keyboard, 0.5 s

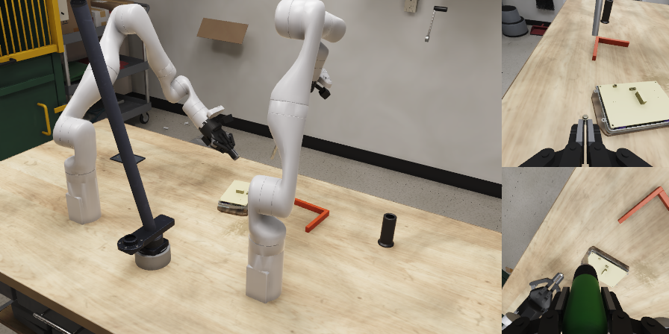R 140 608 1597, -28 94 17, 15 22 -96, 36. L -45 807 1715, 67 62 -42, -47 -9 -88, 2. Camera 917, 1 45 89, 100 -2 0

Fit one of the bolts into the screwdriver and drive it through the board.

R> a43 f27 w36 i2 q1 j2 x10 L> d45 f18 s21 i2 e3 l4 x2
